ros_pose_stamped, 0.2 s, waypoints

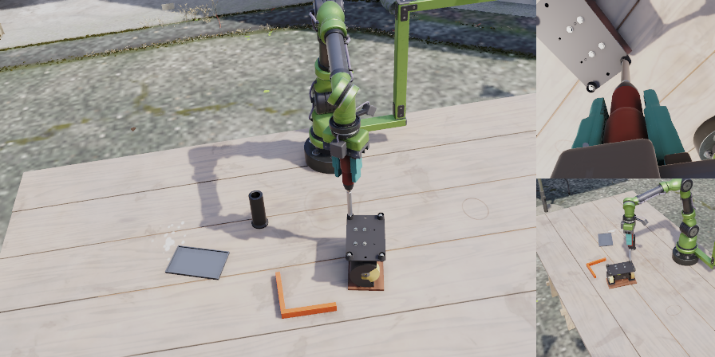R 382 -27 249, 1 2 -100, -65 -76 -2, 35. Camera 1516 -245 1210, -77 2 -64, 11 99 -11
pose: {position: {x: 0.3820, y: -0.0270, z: 0.2495}, orientation: {x: -0.939, y: 0.345, z: 0.001, w: 0.010}}
gripper: {position: 0.0345}

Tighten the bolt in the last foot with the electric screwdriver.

pose: {position: {x: 0.3809, y: -0.0265, z: 0.2453}, orientation: {x: -0.938, y: 0.346, z: -0.001, w: 0.003}}
gripper: {position: 0.0002}
